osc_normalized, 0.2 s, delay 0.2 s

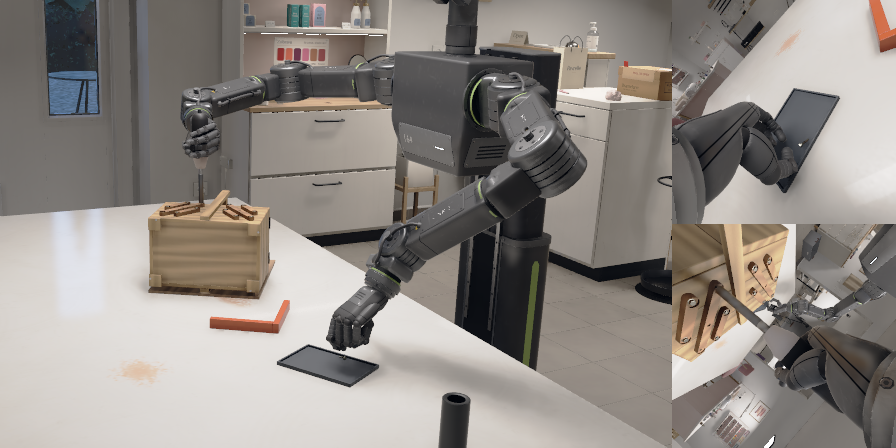R 559 -230 287, 78 59 -23, -62 76 -18, 0, tips 13 39 102, 16 47 105, 5 28 97, -11 39 103, -24 40 91. L 450 284 25, 0 0 -100, -100 -9 0, 3, tips 14 -27 90, 15 -51 92, 5 -36 62, -8 -34 55, -18 -32 50. Base. Camera 1152 1484 622, -47 -84 -26, -88 48 4

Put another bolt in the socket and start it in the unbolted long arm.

[-0.001, 0.002, 0.013, 0.000, 0.000, 0.000, 1.00, 0.000, 0.000, 0.000, 0.000, 0.000, 0.000, 0.000, 0.000, 0.000, 0.000, 0.000, 0.000, 0.000, 0.000, 0.000, 0.000, 0.000, 0.000, 0.000, 0.000, 0.000, 0.92, 0.000, 0.000, 0.000, 0.000, 0.000, 0.000, 0.000, 0.000, 0.000, 0.000, 0.000, 0.000, 0.000, 0.000, 0.000, 0.000, 0.000, 0.000]
